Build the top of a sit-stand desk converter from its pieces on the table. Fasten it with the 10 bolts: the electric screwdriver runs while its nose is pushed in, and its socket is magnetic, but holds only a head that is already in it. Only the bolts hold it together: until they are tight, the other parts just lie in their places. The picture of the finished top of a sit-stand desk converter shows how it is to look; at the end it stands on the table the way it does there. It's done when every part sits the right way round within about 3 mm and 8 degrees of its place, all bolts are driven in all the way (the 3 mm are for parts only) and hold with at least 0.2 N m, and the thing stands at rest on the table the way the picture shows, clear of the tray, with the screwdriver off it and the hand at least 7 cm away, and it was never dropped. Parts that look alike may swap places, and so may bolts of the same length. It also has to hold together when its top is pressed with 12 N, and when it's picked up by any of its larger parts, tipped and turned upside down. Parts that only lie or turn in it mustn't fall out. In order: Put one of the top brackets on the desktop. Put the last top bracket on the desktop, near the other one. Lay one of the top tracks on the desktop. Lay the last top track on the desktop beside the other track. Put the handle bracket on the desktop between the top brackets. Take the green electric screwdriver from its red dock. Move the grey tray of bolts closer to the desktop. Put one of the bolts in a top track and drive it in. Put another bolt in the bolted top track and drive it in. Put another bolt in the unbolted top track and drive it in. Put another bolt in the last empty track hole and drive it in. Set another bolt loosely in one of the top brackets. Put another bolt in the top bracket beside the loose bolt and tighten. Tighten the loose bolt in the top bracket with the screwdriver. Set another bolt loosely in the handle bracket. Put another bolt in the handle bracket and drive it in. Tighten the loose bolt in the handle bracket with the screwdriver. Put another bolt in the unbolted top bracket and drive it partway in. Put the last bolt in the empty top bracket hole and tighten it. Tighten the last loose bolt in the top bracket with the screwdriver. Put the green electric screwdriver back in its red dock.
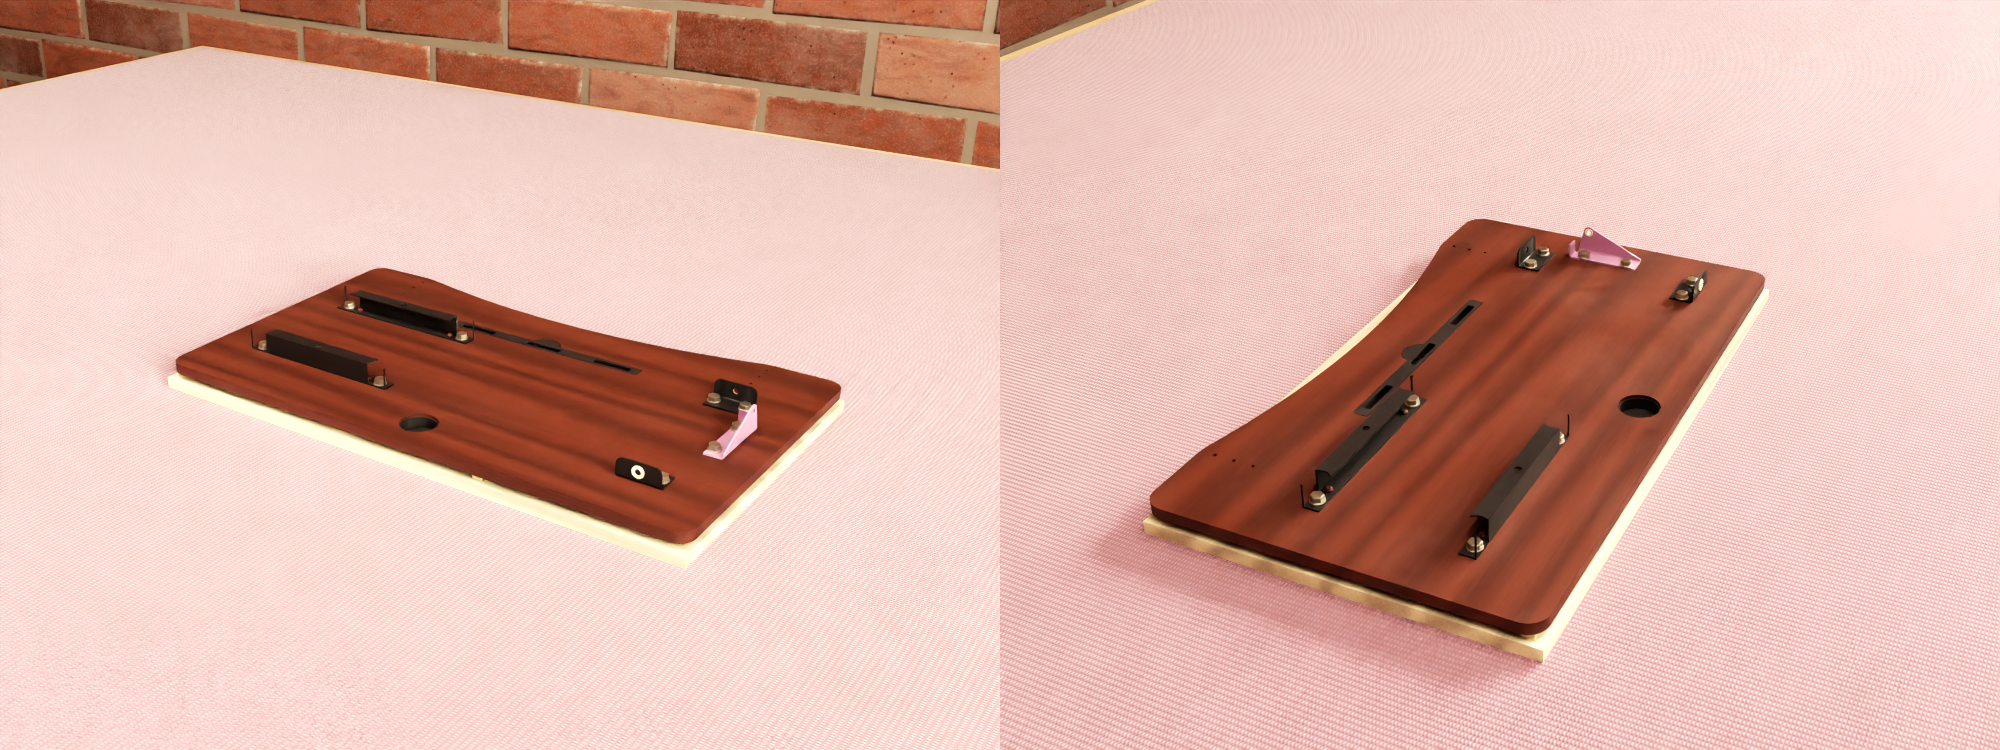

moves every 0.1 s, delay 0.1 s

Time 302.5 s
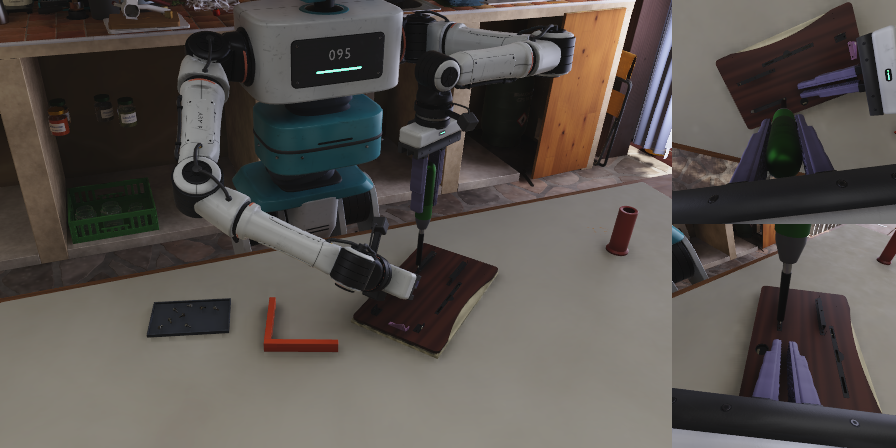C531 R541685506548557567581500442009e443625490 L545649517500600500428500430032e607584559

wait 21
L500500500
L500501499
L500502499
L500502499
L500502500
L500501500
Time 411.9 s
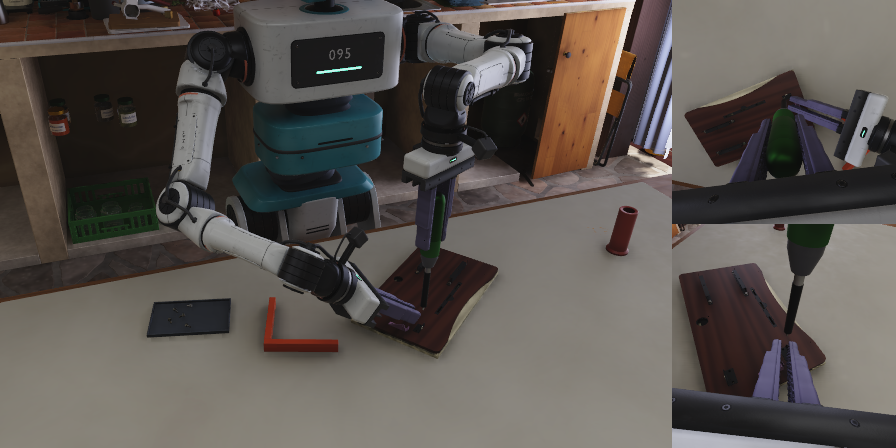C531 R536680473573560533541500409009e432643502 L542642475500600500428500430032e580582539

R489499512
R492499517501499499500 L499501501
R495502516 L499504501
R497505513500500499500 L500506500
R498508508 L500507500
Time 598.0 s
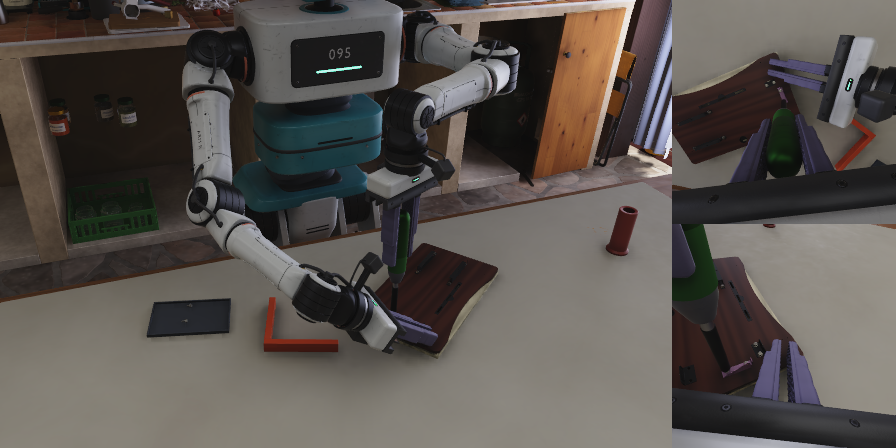C531 R545685465575557534541500409009e447640500 L529652476500600500428500430032e574586536

L500501499
L500501500
hold
L500502500
hold
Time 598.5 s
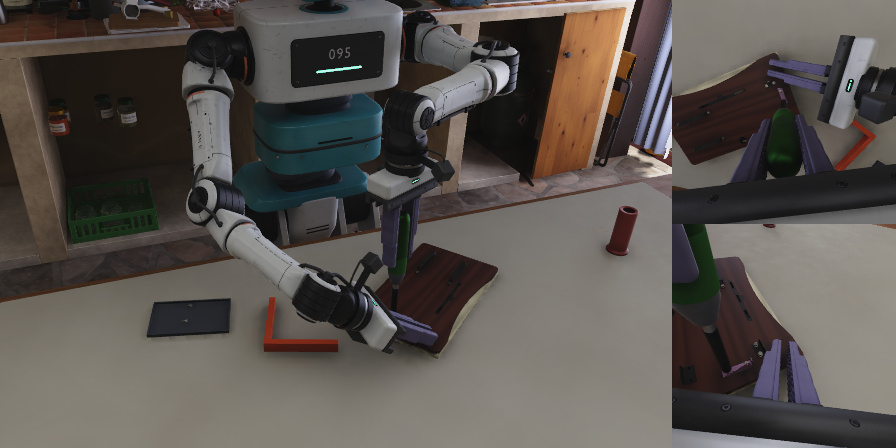C531 R545685465575557534541500409009e447640500 L529652476500600500428500430032e574586536

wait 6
L500502500
L500503500
L500504500
L500504500
L500505500
L500506500
L501506501
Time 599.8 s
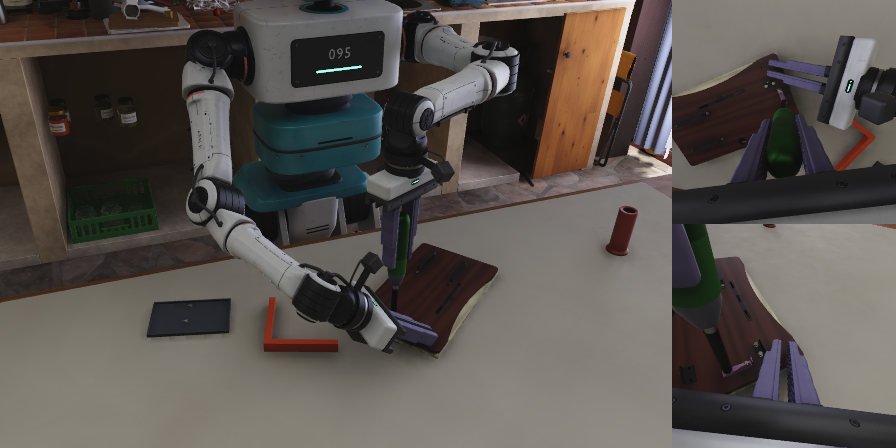C531 R545685465575558534541500409009e447640500 L528653476500600499428499430032e574587536

L501506500
L500506500
L500506500
hold
hold
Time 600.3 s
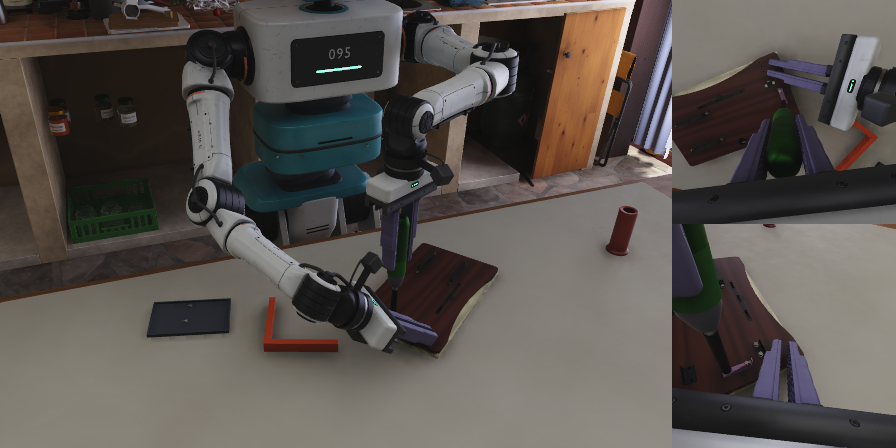C531 R545685465575558534541500409009e447640500 L529654476500600499429500430032e574587536

L501505500
hold
hold
hold
hold
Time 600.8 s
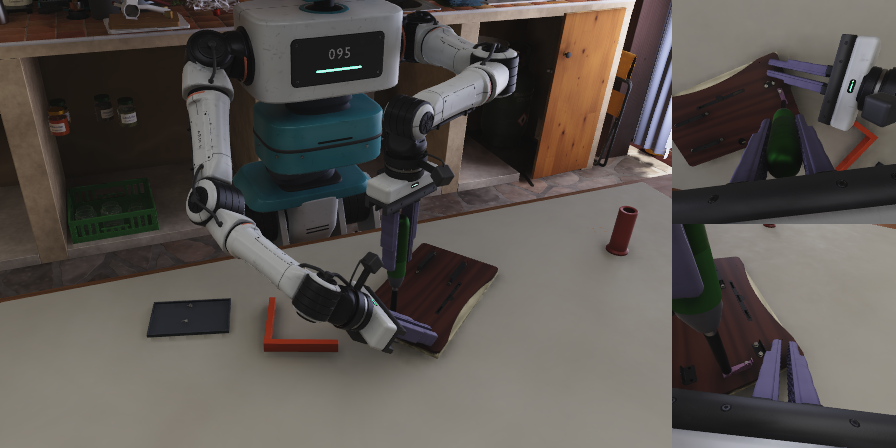C531 R545685465575558534541500409009e447640500 L529654476500600499428500430032e574587536

hold
hold
hold
hold
hold
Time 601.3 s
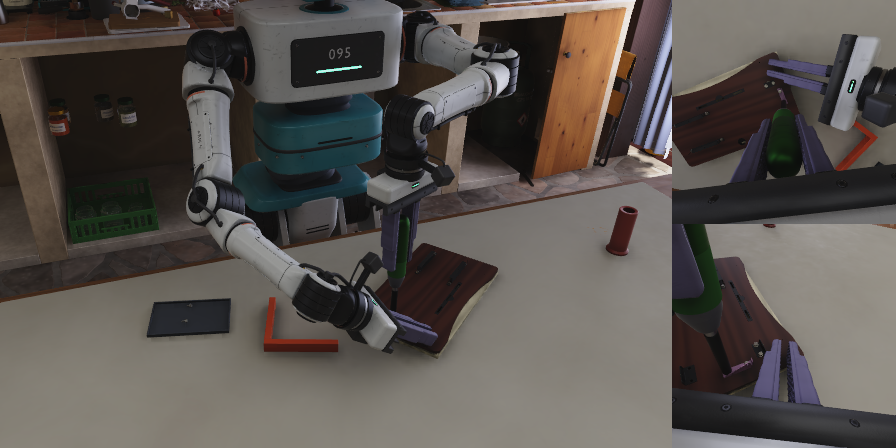C531 R545685465575558534541500409009e447640500 L529654476500600499429500430032e574587536

hold
hold
hold
hold
hold
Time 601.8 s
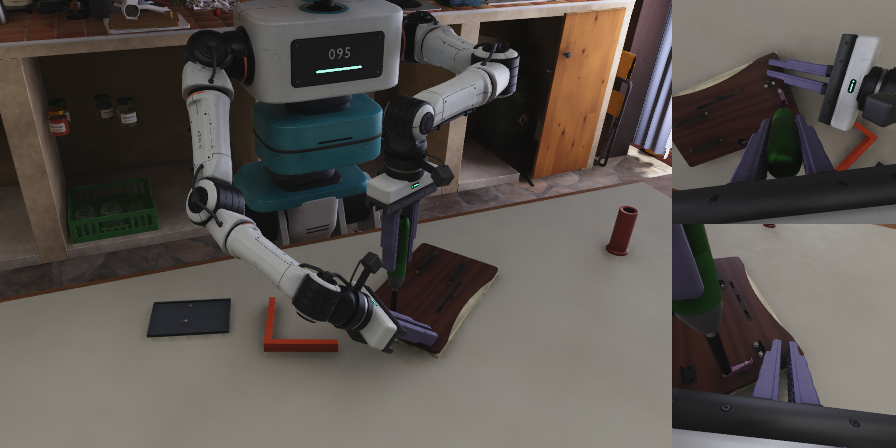C531 R545685465575558534541500409009e447640500 L529654476500600500429500430032e574587536

hold
hold
hold
hold
hold
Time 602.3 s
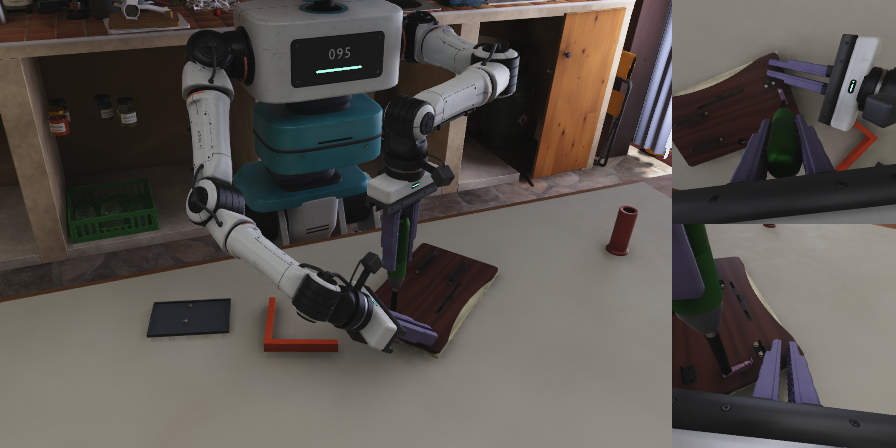C531 R545685465575558534541500409009e447640500 L529654476500600500429500430032e575587536

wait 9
L500503500
L500502500
L500501500
L500500500
L500499500
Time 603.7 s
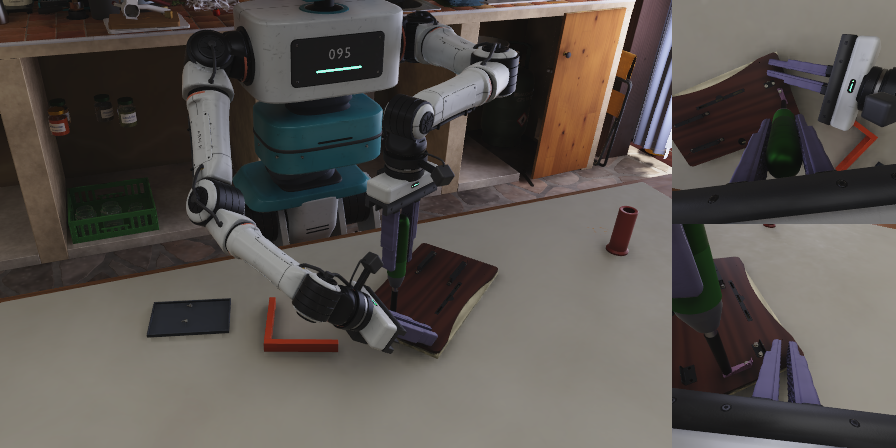C531 R545685465575557534541500409009e447640500 L529654476500600500429500430032e574587536

hold
L500499500
hold
hold
hold
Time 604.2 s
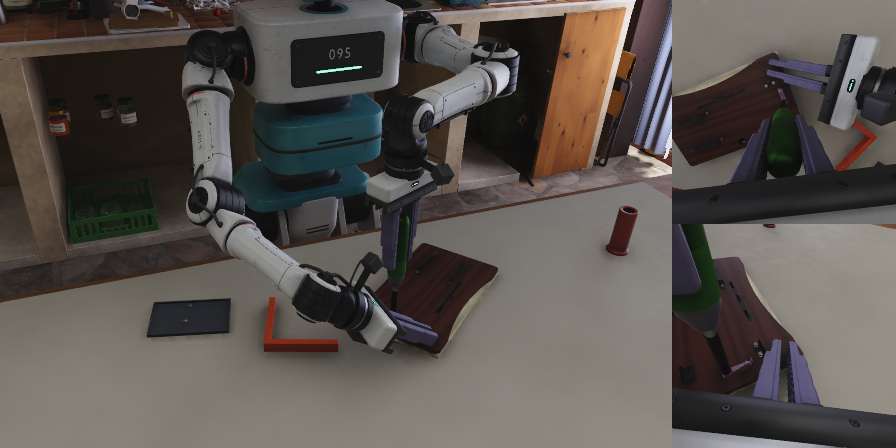C531 R545685465575557534541500409009e447640500 L529654476500600500429500430032e574587536

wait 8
L500498500
L500497500
L500494500
L500490500
R499500500 L499485502
R499497500 L497485506
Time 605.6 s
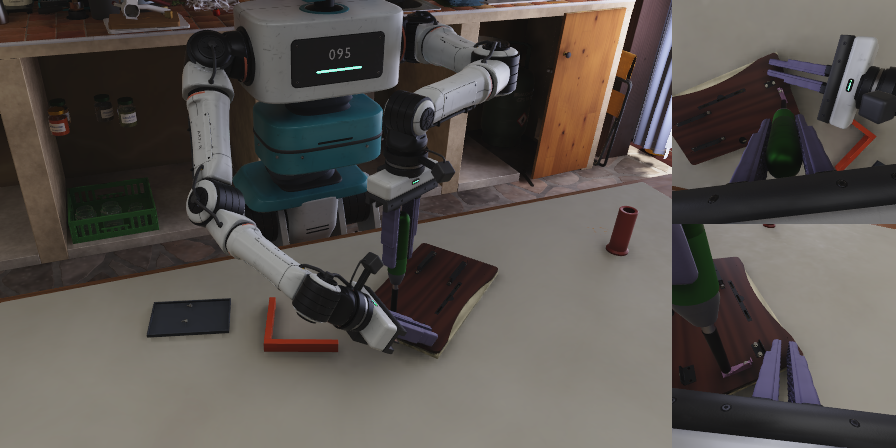C531 R545685465575558534541500409009e447640500 L529651476500600500428500430032e574585536

R496491498 L494482512
R492485497 L491478517
R484482497499500502500e485501498 L489478520
R475483498498500504500 L489482520
R465488501497500506500 L492487516
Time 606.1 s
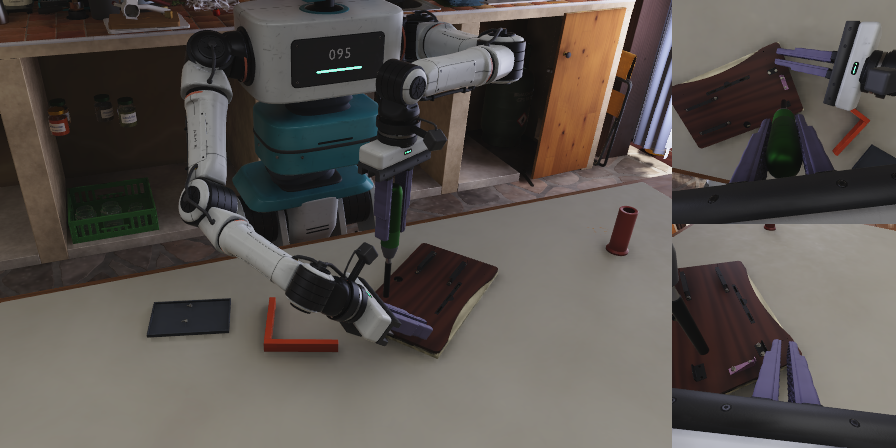C531 R541680464574559533541500409009e443640499 L525642483500600499428500430032e577581538

R457494503496500509500 L494491511
R450500506495499512500 L497496505
R447503508494499513500 L500498501
R446505509493499513500
R445506509493499514500
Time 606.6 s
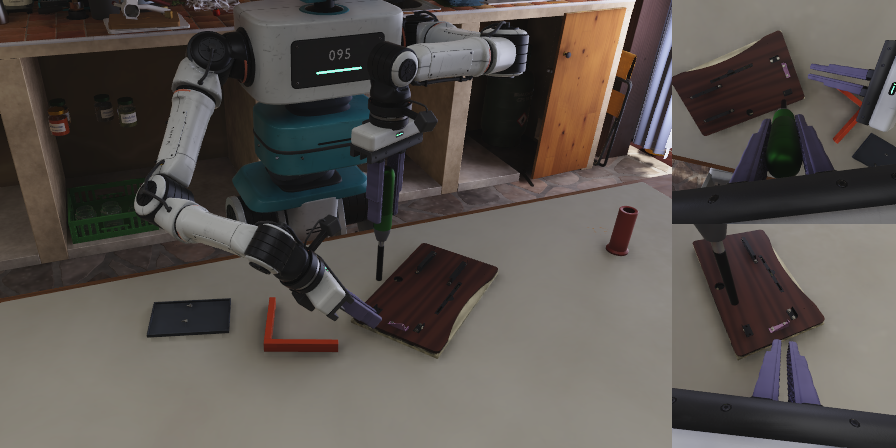C531 R516677466561575527541499409009e422639500 L522638488500600500429500430032e578579538

R445505509494499514500e465490508
R445505509494499514500
R445504508494499514500
R445504509494499514500
R446504509494499514500
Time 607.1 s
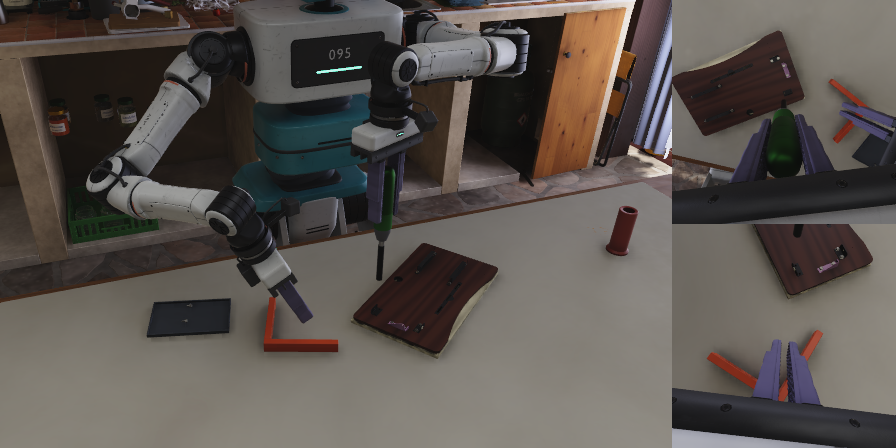C531 R486680471539591516542498409009e401632505 L522638488500600500429500430032e578578538

R446503508494499514500
R445502508494499515500
R444502508494499515500
R444503509494499514500
R446503509494499514500
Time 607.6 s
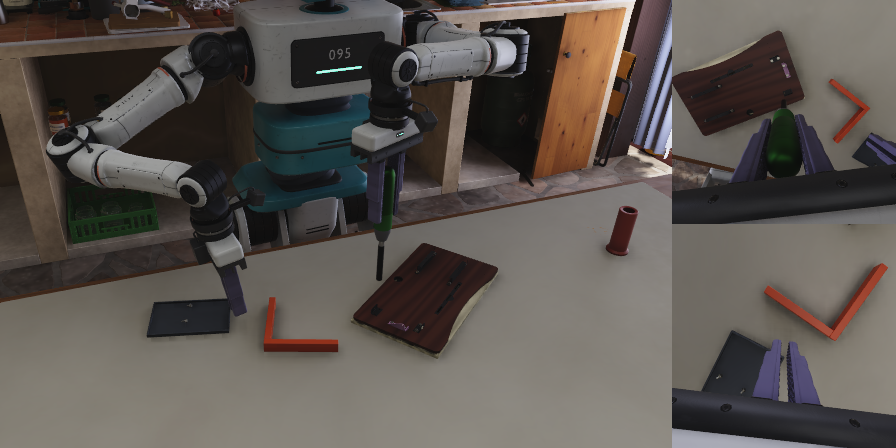C531 R455681477512599504544499410009e383619512 L522638488500600500428500430032e578578538

R451504508494499513500
R457506506495500511500
R468507505497500509500
R479509503498499506500
R489509502499500503500
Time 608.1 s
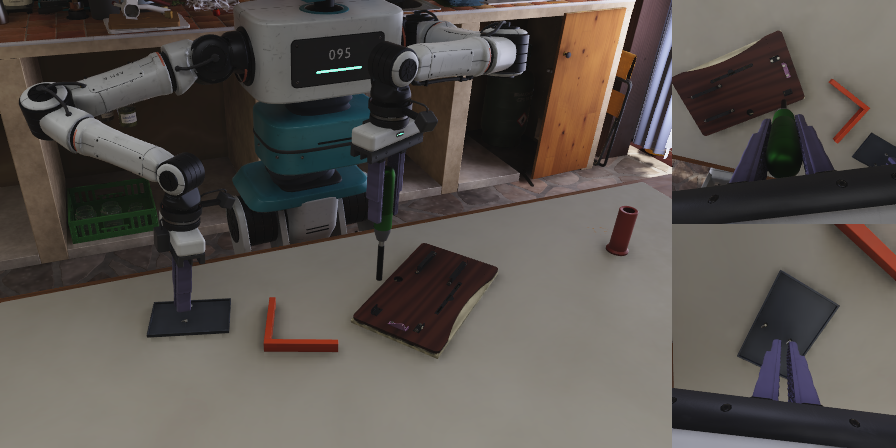C531 R430684481490599494545499411009e372603520 L522638488500600500428500430032e578578538

R496507501
R499504500
hold
hold
hold
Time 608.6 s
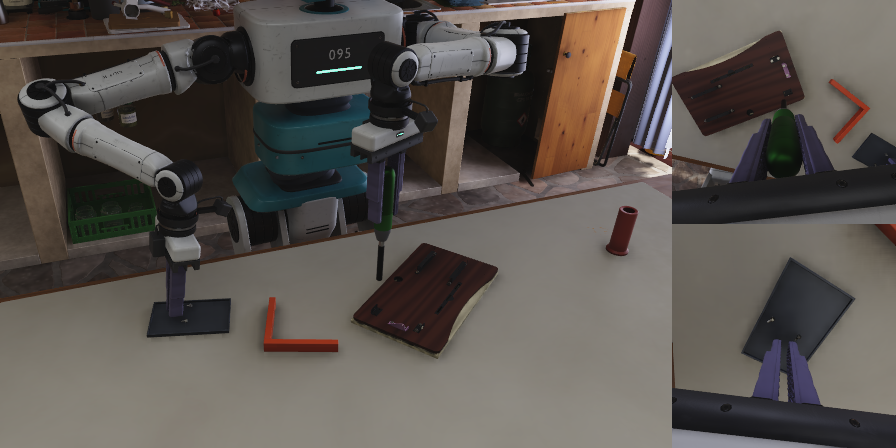C531 R427687481487599493545500411009e372603521 L522638488500600500428500430032e578578538

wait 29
R500499500
R500497500500501500500
R501495499500505500500
R501494499500512500500
R501493499500519500500
R502493498500525500500
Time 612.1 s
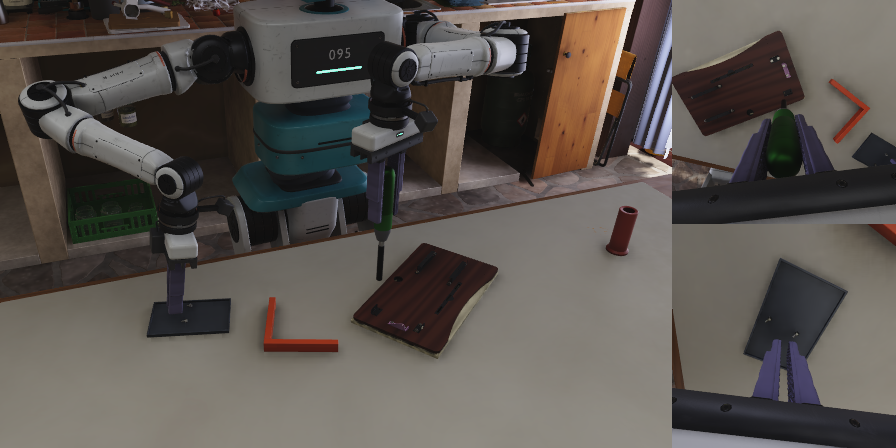C531 R428685481486599495533500406009e372603520 L522638488500600500428500430032e578578538

R502496498500529500500
R502501498500528500500
R502504498500523500500
R501507499500516500500
R501507499500509500500
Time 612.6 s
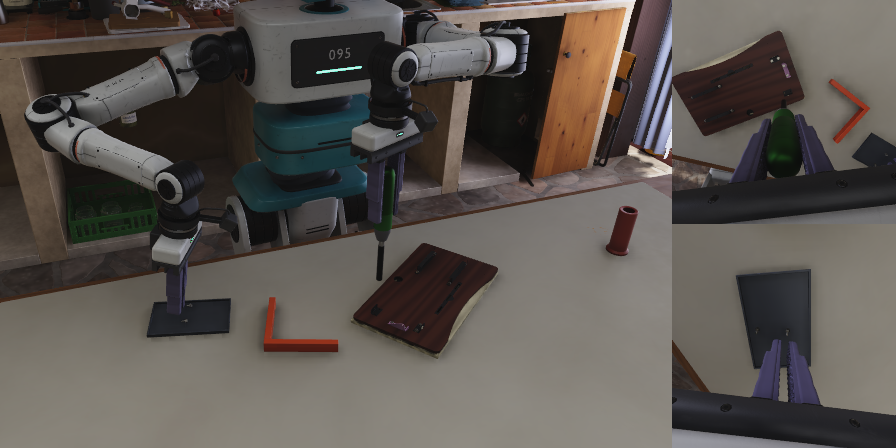C531 R429685480486599502483500401009e375610518 L522638488500600500428500430032e578578538

R500506500500504500500
R500505500
hold
hold
hold
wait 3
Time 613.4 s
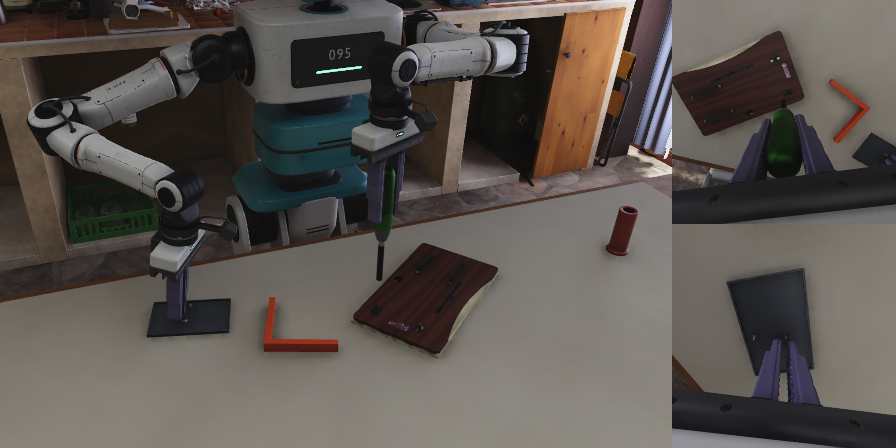C531 R429687480486599503480500402009e375611518 L522638488500600500428500430032e578578538

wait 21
R500501500500498500500
R500503500500497500500
R500504500500497500500
R500504499500497500500
R500504499500497500500
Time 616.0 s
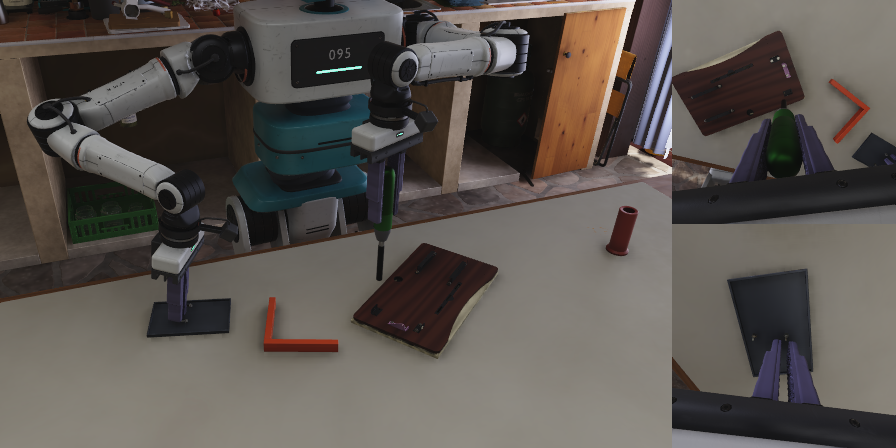C531 R429688480486599502484500401009e376611518 L522638488500600500428500430032e578578538

R500504500
R500504500
R500503500
R500502500
hold
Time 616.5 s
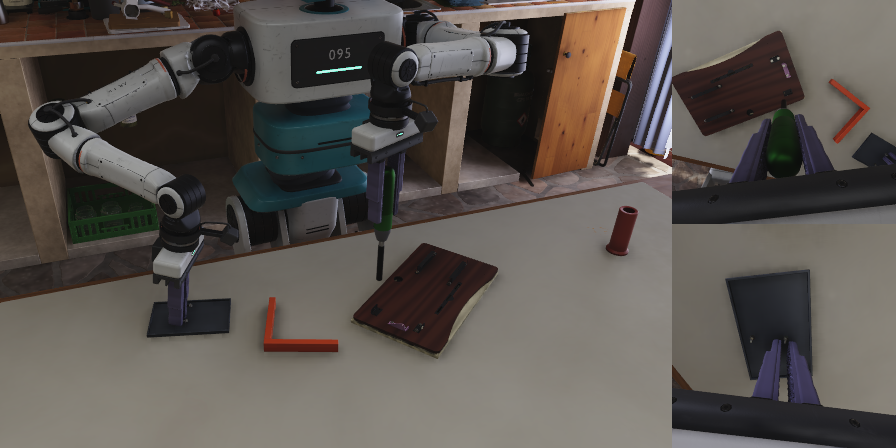C531 R429690479486599502486500401009e376612518 L522638488500600500428500430032e578578538

R500501500
R500501500500500500497
hold
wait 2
R500500500500500500497
hold
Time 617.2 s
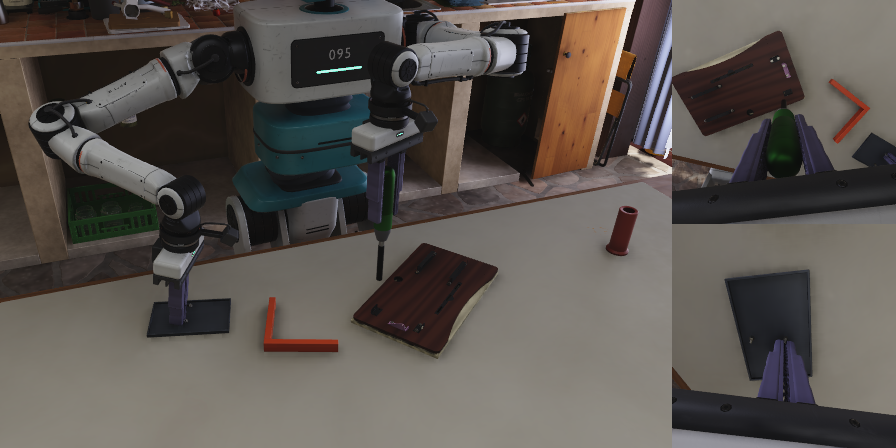C531 R429690479486599502486500401002e376612518 L523638488500600500428500430032e578578538

hold
R500500501500500500508
hold
hold
hold
hold
